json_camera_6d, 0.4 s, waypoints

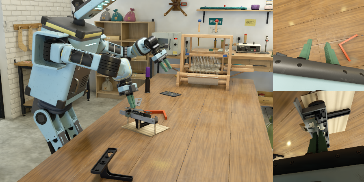R -20 84 1740, 28 96 -2, 66 -18 73, 3. L 208 -147 2069, 55 83 7, -60 45 -65, 35. Base. Camera 637, 1 -97 -24
{"right": {"position": [-0.020, 0.084, 1.740], "rotation": [-0.699, 0.220, 0.680, 0.657, -0.177, 0.733], "gripper": 0.003}, "left": {"position": [0.208, -0.147, 2.069], "rotation": [0.577, -0.317, -0.753, -0.605, 0.453, -0.655], "gripper": 0.035}, "base": [0.000, 0.000, 0.000]}

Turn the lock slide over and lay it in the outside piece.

{"right": {"position": [-0.020, 0.099, 1.744], "rotation": [-0.684, 0.275, 0.675, 0.655, -0.176, 0.735], "gripper": 0.000}, "left": {"position": [0.208, -0.147, 2.068], "rotation": [0.580, -0.321, -0.749, -0.609, 0.439, -0.660], "gripper": 0.035}, "base": [0.000, 0.000, 0.000]}
